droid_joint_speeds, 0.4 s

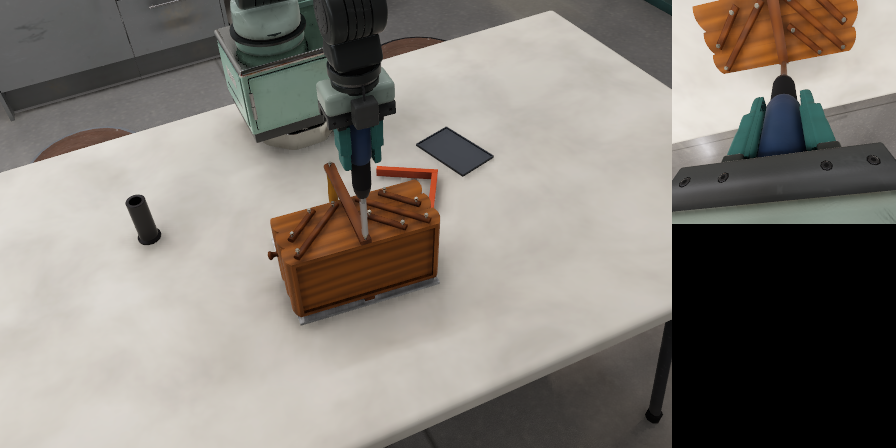R joints 5 38 2 74 -1 68 2, 568 -67 338, 0 0 -100, 9 100 0, 34. Camera 1240 -337 920, -67 22 -70, 39 92 -8

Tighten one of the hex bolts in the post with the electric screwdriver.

[0.00, 0.01, 0.00, 0.01, 0.00, -0.02, 0.00, 1.00]
